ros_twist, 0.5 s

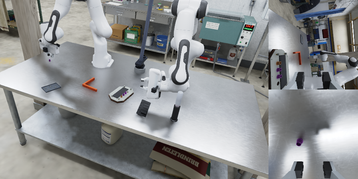R 250 -754 73, 1 0 -100, 17 98 0, 34. L 476 174 179, 34 -94 0, -13 -5 99, 30. Camera 1554 472 842, -80 -26 -54, -36 93 8

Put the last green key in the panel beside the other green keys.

right_twist: {linear: {x: -0.032, y: -0.054, z: -0.021}, angular: {x: 0.00, y: 0.00, z: 0.00}}
right_gripper: {position: 0.034}
left_twist: {linear: {x: 0.000, y: 0.000, z: 0.000}, angular: {x: 0.00, y: 0.00, z: 0.00}}
left_gripper: {position: 0.030}
